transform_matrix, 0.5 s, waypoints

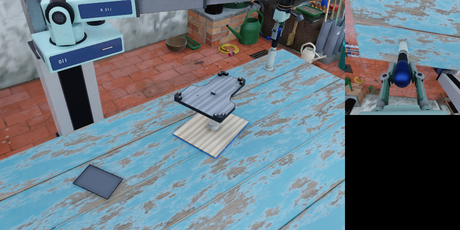R 445 921 198, -4 1 -100, 19 -98 -2, 34. Base. Camera 1347 -303 878, -64 42 -65, 55 83 0
matrix: 0.981 0.189 -0.045 0.445 0.190 -0.982 0.007 0.921 -0.043 -0.015 -0.999 0.198; gripper: 0.034
base: 0.000 0.000 0.000

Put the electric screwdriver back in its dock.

matrix: 0.981 0.189 -0.044 0.445 0.190 -0.982 0.007 0.920 -0.042 -0.016 -0.999 0.190; gripper: 0.000
